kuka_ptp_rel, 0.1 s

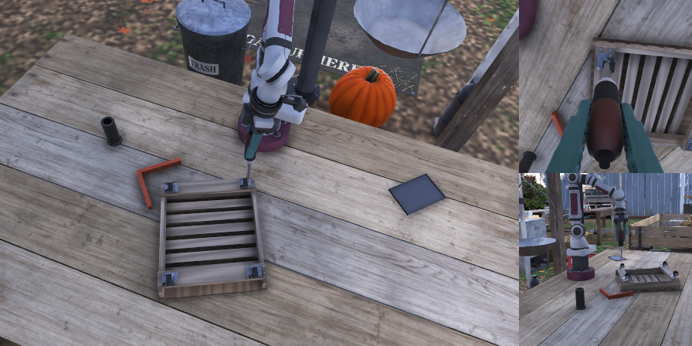R joints -17 -8 127 -31 70 67, 255 33 239, 8 -16 -98, 90 44 0, 30. Camera 806 200 986, -54 -13 -83, -33 94 7

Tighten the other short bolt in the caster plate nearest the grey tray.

PTP_REL {A1 1.18, A2 -1.25, A3 1.13, A4 0.71, A5 -1.34, A6 -6.70}
GRIP(0.0)
